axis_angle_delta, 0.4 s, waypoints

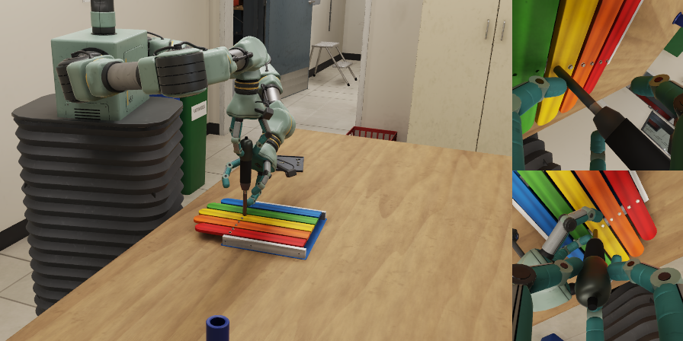R 436 -162 966, -1 -1 -100, -97 -23 1, 28, tips 0 -25 144, 15 11 142, -21 8 143. L 436 -165 853, -30 -75 -59, 70 -60 40, 76, tips 0 47 145, 39 -22 144, -41 -23 145. Base. Camera 622 -1565 1421, -10 94 -34, 99 12 2

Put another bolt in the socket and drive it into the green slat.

right position: -0.1 -0.1 0.4; rotation: -0.71 0.70 -0.03 0.3; gripper: 1.3; thumb: -0.1 1.6 -0.6; index: -1.0 -0.9 -0.6; middle: 1.7 -1.2 -0.9
left position: 0.1 0.0 -1.0; rotation: 0.33 -0.77 0.55 0.1; gripper: 10.4; thumb: 0.0 1.4 0.2; index: 1.2 -0.8 0.2; middle: -1.1 -0.6 0.1
base: 0.0 0.0 0.0
